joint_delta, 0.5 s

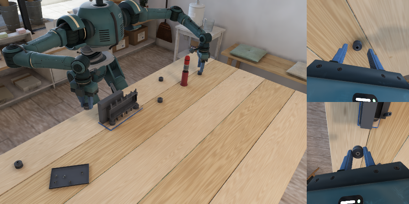R joints 86 82 -85 114 -90 91 -80, 378 -389 148, 0 0 -100, 92 38 0, 30. L joints 82 69 -96 83 89 -76 59, 465 457 48, 0 0 -100, -71 70 0, 58. Torso joints 335. Base. Camera 1177 -890 850, -51 62 -60, 75 66 4

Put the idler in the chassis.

R551334532452540573793490 L492497497496499511499500 T508 B500500500
